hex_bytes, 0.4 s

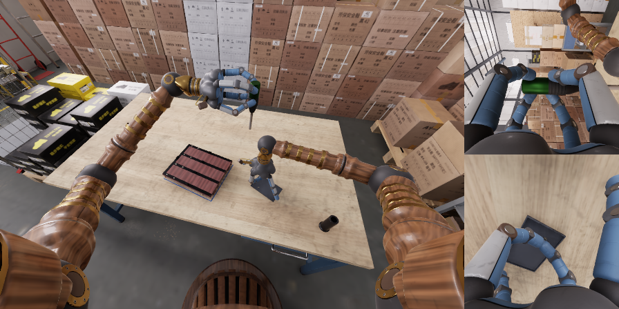R 148 802 484, 0 100 0, 82 0 58, 0, tips 0 -8 162, 134 0 167, 0 8 162, -136 0 166. L 70 304 522, 98 1 -17, -14 68 -72, 38, tips 0 30 176, 30 2 177, -1 -28 176, -28 -2 176. Base. Head 0 50. Camera 834, 0 77 64, 100 0 0

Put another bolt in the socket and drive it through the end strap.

7C48444F98758C27B1FFF8008008008008008008008008008008008007B47ABA677F77FE7FFE0E80080080C800800800800800800800800800800800800800800
